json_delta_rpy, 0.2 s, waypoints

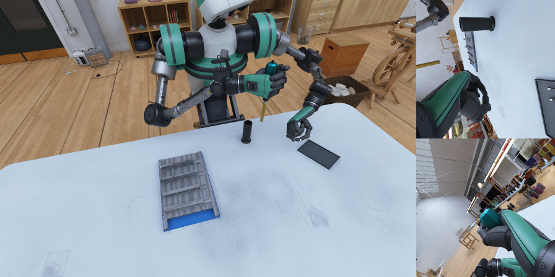R 440 125 389, -15 98 9, 98 14 17, 0, tips 36 64 103, 20 37 72, 5 36 72, -9 31 70, -21 29 68. L 511 214 112, 78 -8 -62, 23 96 17, 0, tips 18 -40 106, 19 -53 108, 7 -44 70, -10 -41 62, -21 -40 56. Base. Camera 958 -239 694, -69 13 -71, 23 97 -5

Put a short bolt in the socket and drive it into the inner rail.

{"right": {"position": {"x": 18.9, "y": 1.9, "z": 11.2}, "rotation": {"roll": 0.2, "pitch": -0.3, "yaw": -3.2}, "thumb": {"thumb_x": -1.5, "thumb_y": 9.8, "thumb_z": -6.6}, "index": {"index_x": 0.2, "index_y": 6.0, "index_z": -20.0}, "middle": {"middle_x": -0.8, "middle_y": 7.4, "middle_z": -22.8}, "ring": {"ring_x": -1.8, "ring_y": 10.2, "ring_z": -23.9}, "little": {"little_x": -1.1, "little_y": 9.4, "little_z": -23.8}}, "left": {"position": {"x": 4.7, "y": -23.9, "z": 13.0}, "rotation": {"roll": -1.4, "pitch": -9.2, "yaw": 3.2}, "thumb": {"thumb_x": 0.1, "thumb_y": -1.0, "thumb_z": -0.8}, "index": {"index_x": 0.3, "index_y": 1.5, "index_z": -0.9}, "middle": {"middle_x": -0.1, "middle_y": -0.2, "middle_z": -0.4}, "ring": {"ring_x": -0.1, "ring_y": -0.1, "ring_z": -0.2}, "little": {"little_x": 0.0, "little_y": -0.1, "little_z": -0.7}}}
